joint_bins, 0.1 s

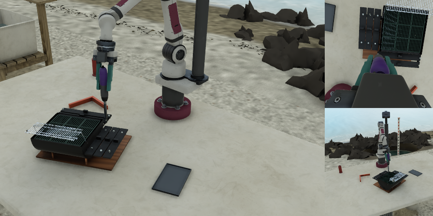R joints 15 4 116 -2 56 -63, 360 -53 238, 25 11 -96, 43 -90 1, 29. Camera 1178 902 839, -68 -55 -49, -64 77 1

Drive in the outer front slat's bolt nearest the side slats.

128 129 129 129 126 128 1
